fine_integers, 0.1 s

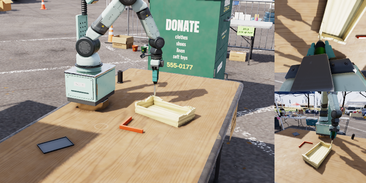R 352 159 177, 1 0 -100, 16 -99 0, 33. Camera 987 -1631 770, -37 87 -34, 92 39 2
35178,15938,17717,31276,2480,99,3272

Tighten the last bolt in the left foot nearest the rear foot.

35175,15937,17317,31283,2474,130,14
